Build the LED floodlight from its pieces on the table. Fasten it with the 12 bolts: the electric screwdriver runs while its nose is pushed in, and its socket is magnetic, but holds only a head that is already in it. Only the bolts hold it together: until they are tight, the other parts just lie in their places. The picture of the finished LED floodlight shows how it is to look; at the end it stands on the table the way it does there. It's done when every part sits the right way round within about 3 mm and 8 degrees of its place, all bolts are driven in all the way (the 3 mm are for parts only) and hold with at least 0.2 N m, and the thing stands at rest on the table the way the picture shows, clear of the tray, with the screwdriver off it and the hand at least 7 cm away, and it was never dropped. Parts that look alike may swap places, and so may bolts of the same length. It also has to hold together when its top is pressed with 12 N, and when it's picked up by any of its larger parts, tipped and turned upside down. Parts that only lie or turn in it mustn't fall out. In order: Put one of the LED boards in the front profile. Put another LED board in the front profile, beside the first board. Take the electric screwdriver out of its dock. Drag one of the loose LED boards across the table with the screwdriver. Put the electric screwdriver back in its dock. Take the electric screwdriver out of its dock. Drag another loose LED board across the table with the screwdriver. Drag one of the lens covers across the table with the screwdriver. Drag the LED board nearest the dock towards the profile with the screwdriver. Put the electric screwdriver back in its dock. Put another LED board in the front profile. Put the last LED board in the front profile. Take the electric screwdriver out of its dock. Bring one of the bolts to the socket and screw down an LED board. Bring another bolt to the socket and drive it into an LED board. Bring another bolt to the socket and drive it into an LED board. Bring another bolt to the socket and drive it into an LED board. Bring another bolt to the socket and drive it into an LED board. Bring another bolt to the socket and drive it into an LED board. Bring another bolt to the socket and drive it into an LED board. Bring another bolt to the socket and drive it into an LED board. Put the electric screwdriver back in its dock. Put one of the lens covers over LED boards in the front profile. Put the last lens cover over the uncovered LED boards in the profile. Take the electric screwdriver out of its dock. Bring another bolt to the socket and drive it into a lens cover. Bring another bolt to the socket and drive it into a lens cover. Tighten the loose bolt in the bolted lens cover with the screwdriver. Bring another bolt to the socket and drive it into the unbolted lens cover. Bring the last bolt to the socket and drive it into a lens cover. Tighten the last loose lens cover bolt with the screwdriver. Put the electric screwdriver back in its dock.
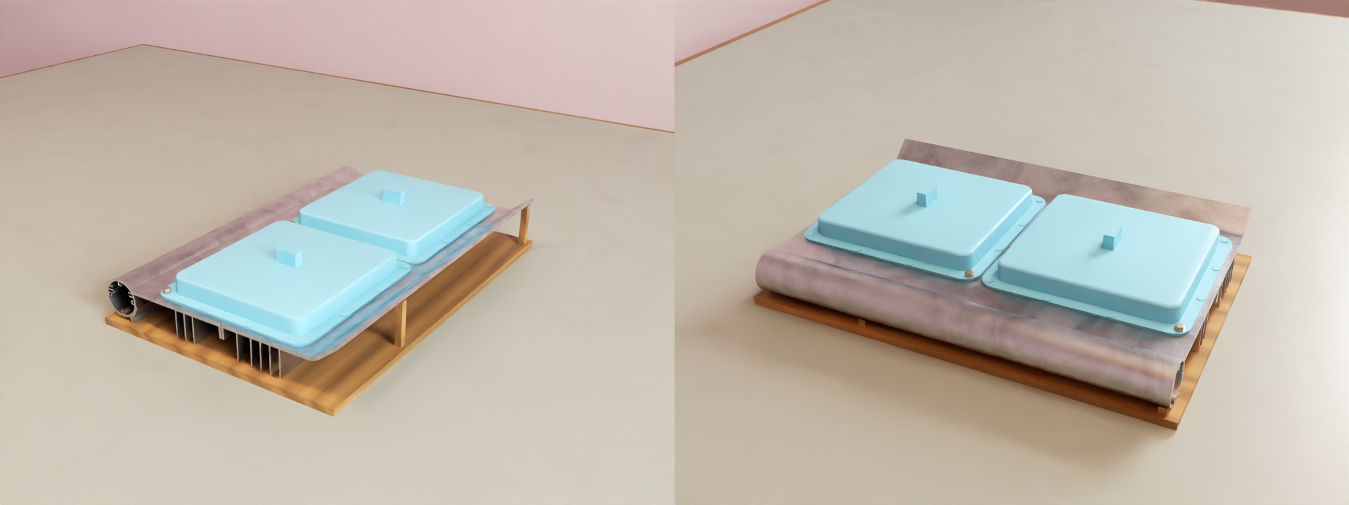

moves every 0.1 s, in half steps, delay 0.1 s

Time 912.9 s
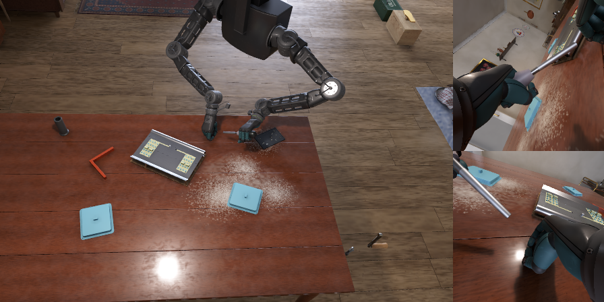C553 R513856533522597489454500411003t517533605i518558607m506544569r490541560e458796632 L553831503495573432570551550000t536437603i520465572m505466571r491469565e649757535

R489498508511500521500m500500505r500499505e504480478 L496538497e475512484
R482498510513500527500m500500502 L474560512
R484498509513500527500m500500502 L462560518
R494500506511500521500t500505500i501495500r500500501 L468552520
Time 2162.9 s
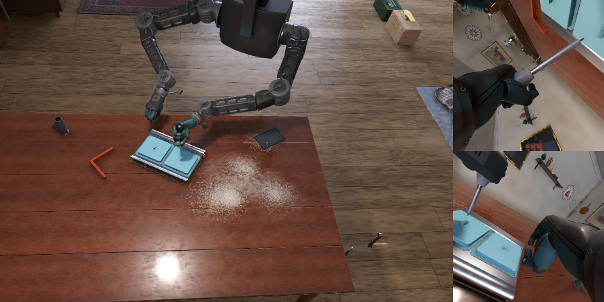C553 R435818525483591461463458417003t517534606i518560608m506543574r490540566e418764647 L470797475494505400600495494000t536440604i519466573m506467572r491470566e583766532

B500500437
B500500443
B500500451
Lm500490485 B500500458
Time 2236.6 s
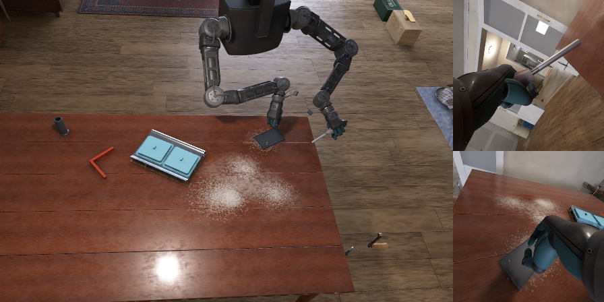C553 R598831539524596486450500414003t517534606i518560608m506543574r490540566e512793545 L676825519555573459498551586000t536439604i519466573m505467572r491470566e692777638

Lm501490485
hold
Lr498489489
hold
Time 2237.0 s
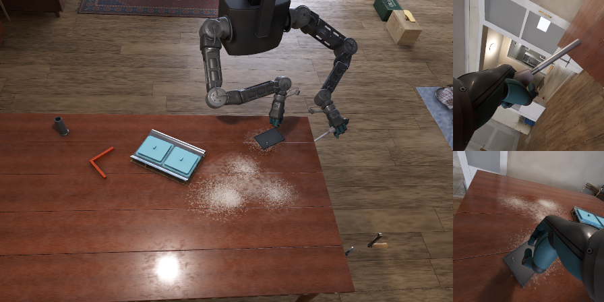C553 R600831540524596486451500413003t517534606i518560608m506543574r490540566e514793544 L678825521556573460496550586000t536439604i519466573m506467572r491470566e692777640

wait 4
Lm500490486r499488489
hold
L500500500500500500500
hold
Lr500489489
hold
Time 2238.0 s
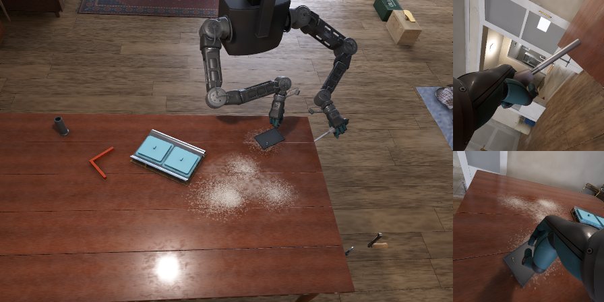C553 R600831540524596487451500413003t517534606i518560608m506543574r490540566e514793544 L678825521556572460496551586000t536439604i519466573m505467572r491470566e692777640

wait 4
Lm499490485
hold
Lr499489488
R500486500e506474481
R501474502e510446465 Lm500490485
R503498496e509460475
R503540496
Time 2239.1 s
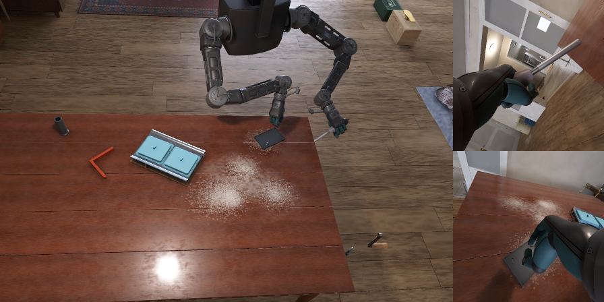C553 R600828540524596486451500413003t517534606i518560608m506543574r490540566e515787541 L678825521556572460496551586000t536439604i519466573m505467572r491470566e692777640

R501574502
R501586502e495526516
R499576498
R499556498
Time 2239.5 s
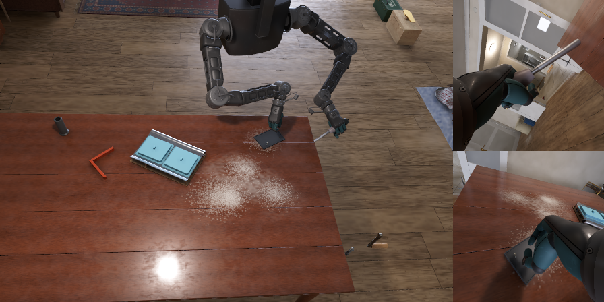C553 R600844539524596487451500413003t517534606i518560608m506543574r490540566e515791543 L678825521556572460496551586000t536439604i519466573m505467572r491470566e692777640

R498532501
hold
hold
Lm501490485r498489489
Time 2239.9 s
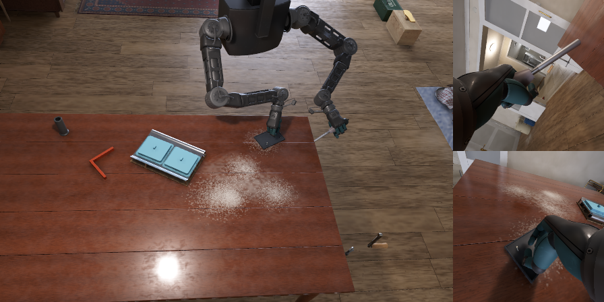C553 R600849540524596487451500413003t517534606i518560608m506543574r490540566e514792544 L678825521556572460496551586000t536439604i519466573m505467572r491470566e692777640

hold
hold
hold
hold
Li502490484m500490485
Lr499488489
hold
hold
hold
Lr499489489
hold
hold
hold
Lr500489489
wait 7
Lr499489488
hold
Lm499490485
hold
hold
hold
hold
Lm500490485
hold
hold
R502500499 Lr498489489
R512506493
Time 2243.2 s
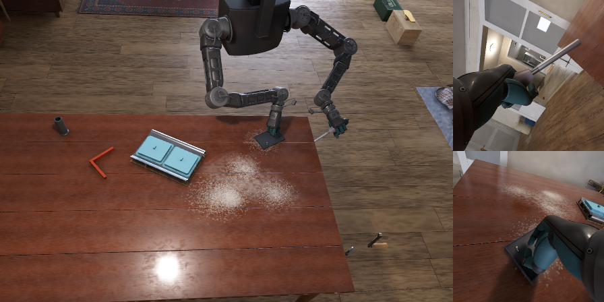C553 R600849540524596487451500413003t517534606i518560608m506543574r490540566e514792544 L678825521556572460496551586000t536439604i520466573m505467572r491470566e692777640

R525512487
R526516488
R519516490
R511518494e510498501 Lm501490485
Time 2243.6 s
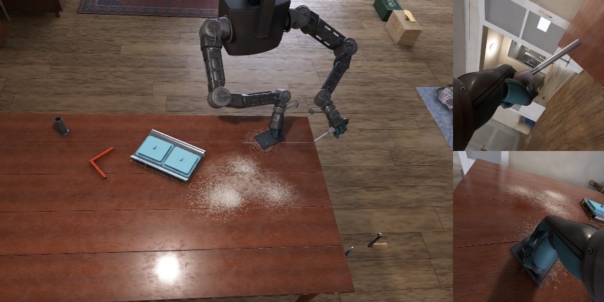C553 R603852537524596487451500413003t517534606i518560608m506543574r490540566e517793545 L678825521556572460496551586000t536439604i520466573m505467572r491470566e692777640

R504520498 Lr499489489
R500514500
R500506500500498500500
Lr500488489
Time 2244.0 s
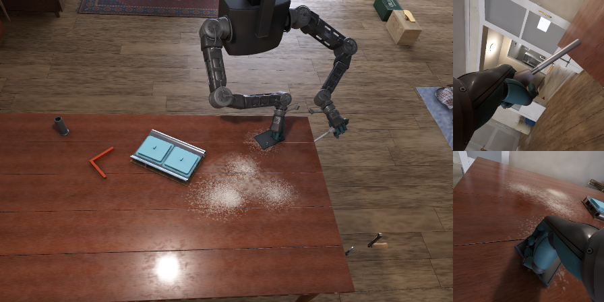C553 R605855537524596486451500413002t518535606i518560608m506543574r490540566e519793546 L678825521556572460496551586000t536439604i520466573m506467572r491470566e692777640

hold
Rt500499501
Lm500490485
Rt500500501i500498499
Rt500504501i501495500
Lr499489489
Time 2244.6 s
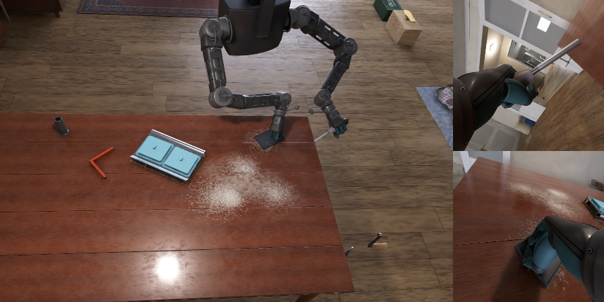C553 R605855537525596487452500412001t518535606i518559608m506543574r490540566e519793546 L678825521556572460496551586000t536439604i520466573m506467572r492470566e692777640

Ri501495500
Ri500495500
Rt500498499i500499499r500501499
Rt500500498i500498498m500500497r500500497 Lm499490485
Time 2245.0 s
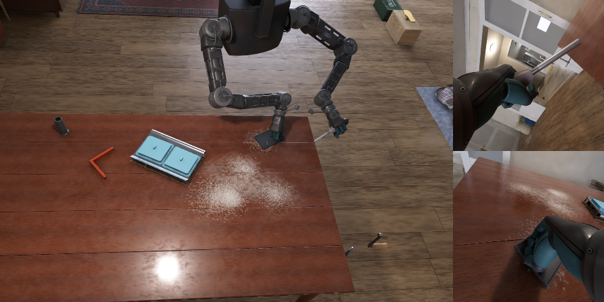C553 R605855537524596487452500412000t518538606i519554608m506543574r490540566e519793546 L678825521556572460496551586000t536439604i520466573m506467572r491470566e692777640

hold
Rt500503499i500497499m500500497r500500497 Lr498489489
R501498502i500498500m500500497r500500497
R501494502t500502500m500500497
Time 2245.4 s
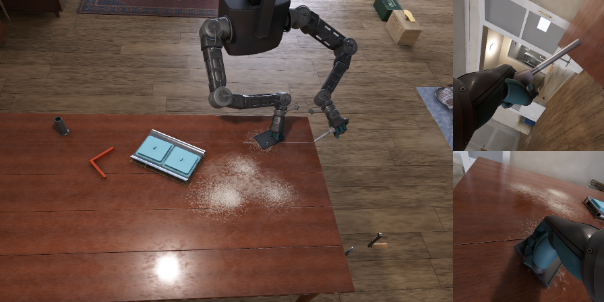C553 R605855537524596487452500412000t518537606i519554607m506543570r490540562e519793546 L678825521556572460496551586000t536439604i520466573m505467572r491470566e692777640

R501486502t500503499m500500497r500501498
R499480498i500497499r500501498 Lm500490485
R501478497m500501498
R501482497r500501499 Lr499489489
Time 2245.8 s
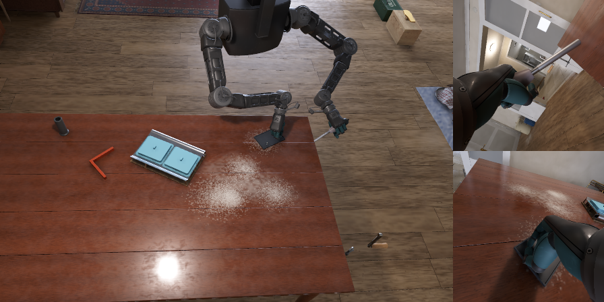C553 R605851537524596487452500412000t518537606i519553608m506544567r490541559e518792545 L678825521556572460496551586000t536439604i520466573m505467572r491470566e692777640

R502488499
hold
Lm501490485r500489489
R500500500
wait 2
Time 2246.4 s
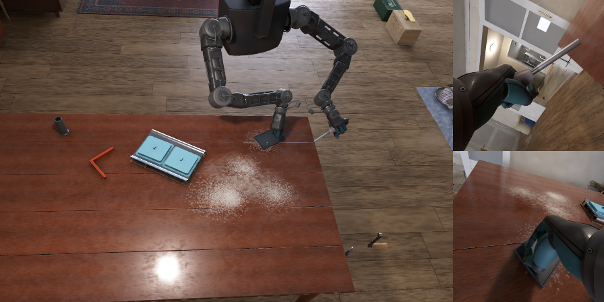C553 R605850537524596487452500412000t518537606i519553608m506544566r490542559e518792545 L678825521556572460496551586000t536439604i520466573m506467572r491470566e692777640

hold
hold
hold
hold
hold
Lm500490485r499489488
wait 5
R506492494503496501500 Lm499490485
R513482486505488502500
R528480467509468504500
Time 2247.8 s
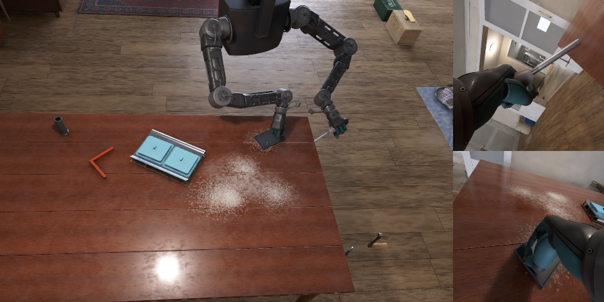C553 R606849536524596489454501411000t518537606i519553608m506544566r490542559e518791544 L678825521556572460496551586000t536439604i520466573m505467572r491470566e692777640

R541488446515446506500i501497498e486454466
R550492425515430503500
R551496413510424497500
R546502409501424493500e479464477 Lr499489489
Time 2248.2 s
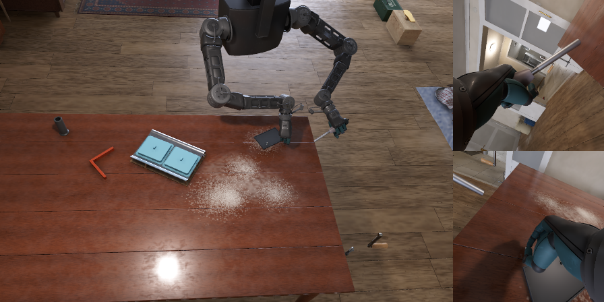C553 R616847522522597509501509400000t518537606i519553608m506544566r490542559e515781537 L678825521556572460496551586000t536439604i520466573m505467572r491470566e692777640

R538510407492428489500 Lm500490485
R528520421489444488500
R516536446490466490500
R508538473493484492500
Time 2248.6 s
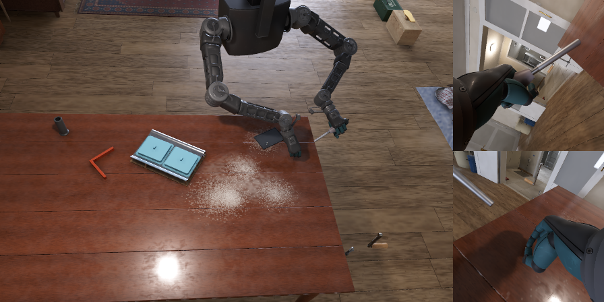C553 R622851506523596512541502409000t518537606i519553608m506544566r490542559e514778536 L678825521556572460496551586000t536439604i520466573m505467572r491470566e692777640

R504532491e506508506 Li501490484
R502520499499498498500t500501499i500499499
R502510499t500499500i500501500 Lm501490485
R500504500t500498500i500503500
